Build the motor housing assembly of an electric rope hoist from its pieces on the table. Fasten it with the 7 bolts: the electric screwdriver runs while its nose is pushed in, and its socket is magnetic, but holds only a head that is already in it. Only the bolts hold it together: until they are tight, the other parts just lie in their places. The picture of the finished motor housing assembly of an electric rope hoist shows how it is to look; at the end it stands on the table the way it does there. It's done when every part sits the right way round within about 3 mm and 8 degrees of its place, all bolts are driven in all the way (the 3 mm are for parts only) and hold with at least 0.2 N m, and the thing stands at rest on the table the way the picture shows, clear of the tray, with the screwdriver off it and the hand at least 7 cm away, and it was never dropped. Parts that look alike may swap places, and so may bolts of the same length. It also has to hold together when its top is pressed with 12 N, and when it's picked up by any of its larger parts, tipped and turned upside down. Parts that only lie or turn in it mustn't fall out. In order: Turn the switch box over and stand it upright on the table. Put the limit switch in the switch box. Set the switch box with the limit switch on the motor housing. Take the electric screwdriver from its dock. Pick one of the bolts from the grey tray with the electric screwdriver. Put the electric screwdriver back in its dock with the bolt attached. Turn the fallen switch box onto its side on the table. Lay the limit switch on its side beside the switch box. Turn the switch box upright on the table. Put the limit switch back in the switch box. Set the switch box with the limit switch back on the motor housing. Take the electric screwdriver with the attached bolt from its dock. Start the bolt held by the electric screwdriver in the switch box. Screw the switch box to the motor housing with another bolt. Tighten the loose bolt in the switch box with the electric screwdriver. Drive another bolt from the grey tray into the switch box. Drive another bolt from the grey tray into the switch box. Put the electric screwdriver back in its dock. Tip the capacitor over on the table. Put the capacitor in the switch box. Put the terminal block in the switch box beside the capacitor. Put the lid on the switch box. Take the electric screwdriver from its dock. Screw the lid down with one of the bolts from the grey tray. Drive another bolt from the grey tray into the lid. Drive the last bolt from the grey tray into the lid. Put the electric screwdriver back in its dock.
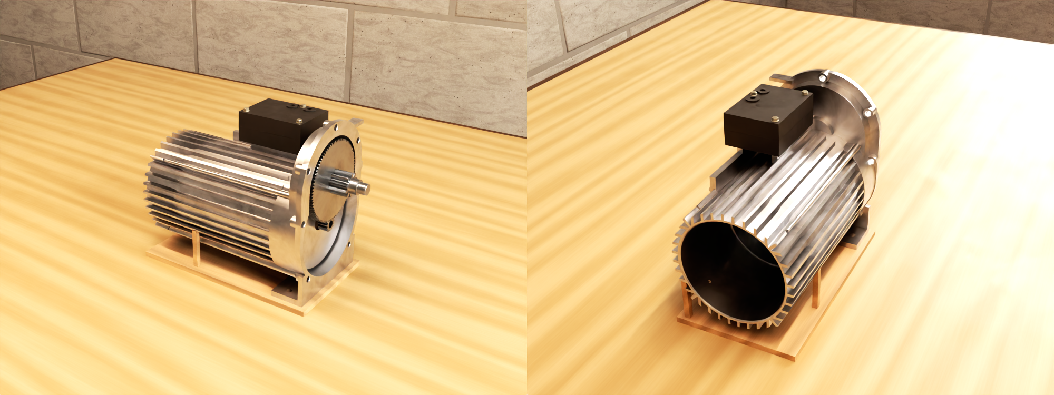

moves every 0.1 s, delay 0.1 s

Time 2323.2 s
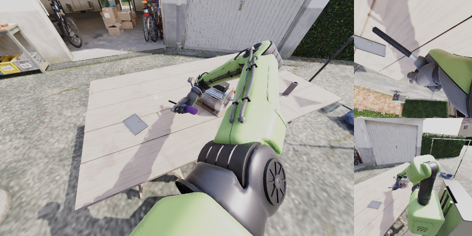C550 R493608357417487445502597474000t527562618i517555622m506538571r491534565e562542340 E452550

hold
hold
Rt490520487
R500499499
hold
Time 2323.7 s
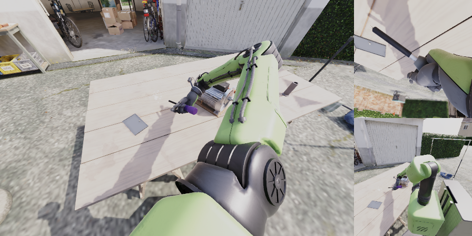C550 R493608357417487445502597474000t527562619i517555622m506538571r491534565e562542340 E452550

R499499501
R500499508500503497500
R501497517499506495500
R503494525497510493500
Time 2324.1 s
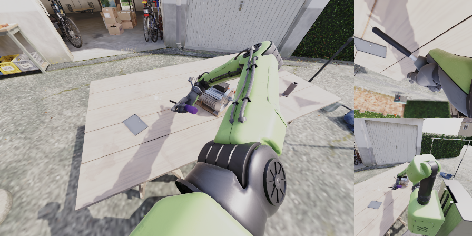C550 R494609359415489448504596474000t527562618i517555622m506538571r491534565e562542340 E452550

R504492530496512491500
R505491532496514491500
R505489532496514492500
R507488532496514492500
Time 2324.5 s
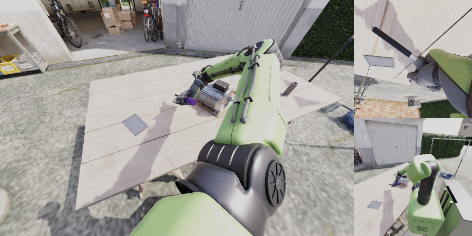C550 R496606373406497466510594467000t527562618i517555622m506538571r491534565e562541340 E452550

R508487531496514493500
R510486530495515494500
R511486529495515494500
R512485528495515495500
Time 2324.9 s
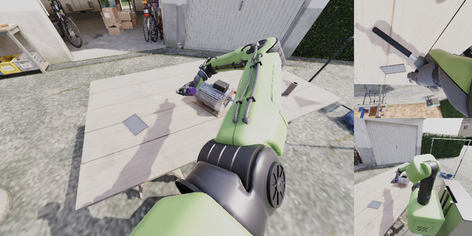C550 R500600388401505487510590458000t527562618i517555622m506538571r491534565e563540340 E452550

R513484527494515496500
R513483526494516496500
R513483525494515496500
R514482524494515497500
